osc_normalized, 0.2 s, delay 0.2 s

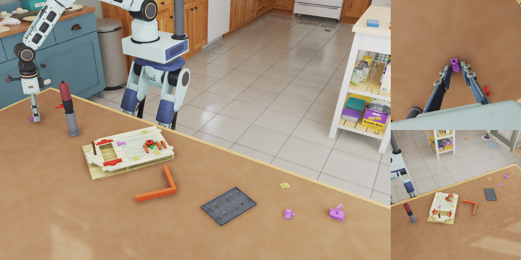R 628 -146 23, 7 -4 -100, -54 -84 0, 31. Base. Camera 1348 1127 773, -71 -45 -54, -53 85 0

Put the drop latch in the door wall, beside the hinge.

[0.001, 0.001, -0.001, 0.000, 0.000, 0.000, 0.80, 0.000, 0.000, 0.000]
